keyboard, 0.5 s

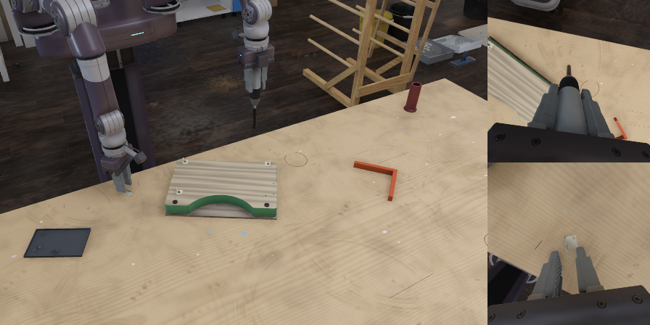R -361 871 1001, 0 100 0, -31 0 -95, 24. L 31 648 1191, 0 100 0, 89 0 46, 32. Base. Camera 899, 0 62 78, 100 1 0

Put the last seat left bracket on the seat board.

R> a1 f11 w1 L> x10
